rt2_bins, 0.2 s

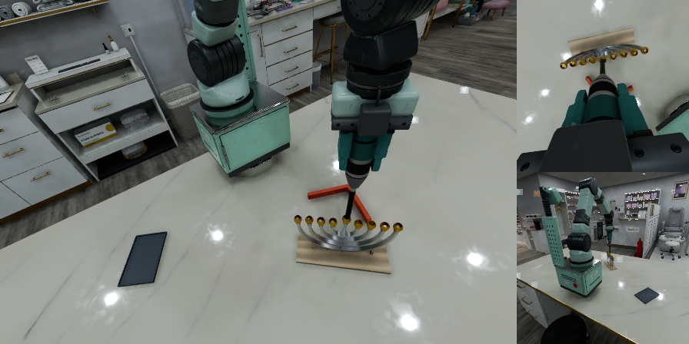R 458 1 1064, 0 0 -100, -68 -73 0, 37. Camera 637 -253 1330, -67 29 -68, 51 84 -15

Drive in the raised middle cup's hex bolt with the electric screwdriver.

0 128 126 127 128 128 128 198
